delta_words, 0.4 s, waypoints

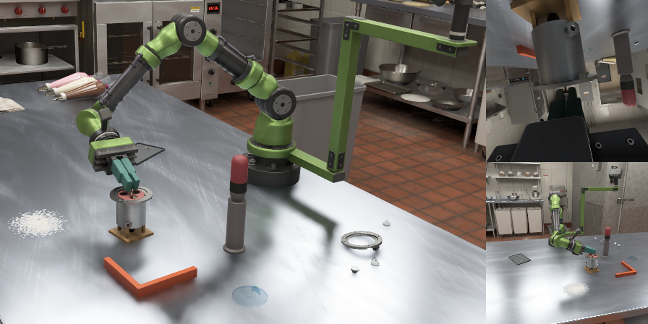R -205 535 1227, 54 35 -77, 82 0 57, 6. Camera 657, 2 36 93, 100 -6 0

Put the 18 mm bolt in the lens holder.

R down 2 away 1 tipnear 5 tipright 3 close 6
